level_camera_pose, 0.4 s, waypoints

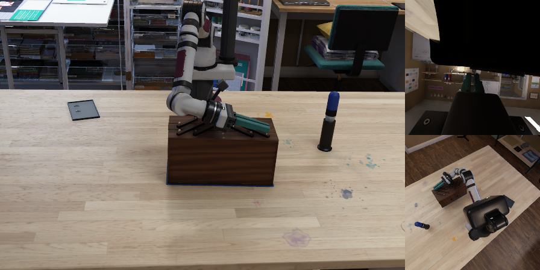R 198 625 1209, 96 28 4, -4 -1 100, 6. Camera 808, 2 48 88, 100 -4 0
R549656552596528504496499600006

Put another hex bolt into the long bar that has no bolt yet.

R549657552596528504496499600000
